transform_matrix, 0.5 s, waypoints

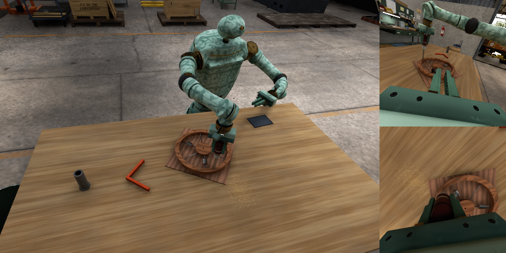R 676 -411 943, 8 -7 -99, -71 -70 0, 35. L 497 -21 962, 7 -99 -9, -100 -7 0, 10. Base. Camera 1128 -873 1631, -62 41 -66, 50 86 6
right matrix: 0.700 -0.710 0.077 0.676 -0.706 -0.704 -0.075 -0.411 0.107 -0.002 -0.994 0.943; gripper: 0.035
left matrix: 0.008 -0.998 0.066 0.497 -0.086 -0.067 -0.994 -0.021 0.996 0.002 -0.087 0.962; gripper: 0.010
base: 0.000 0.000 0.000

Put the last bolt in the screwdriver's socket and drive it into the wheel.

right matrix: 0.700 -0.710 0.078 0.676 -0.706 -0.704 -0.075 -0.410 0.108 -0.002 -0.994 0.935; gripper: 0.025
left matrix: 0.009 -0.998 0.065 0.497 -0.090 -0.066 -0.994 -0.021 0.996 0.003 -0.090 0.962
base: 0.000 0.001 0.001
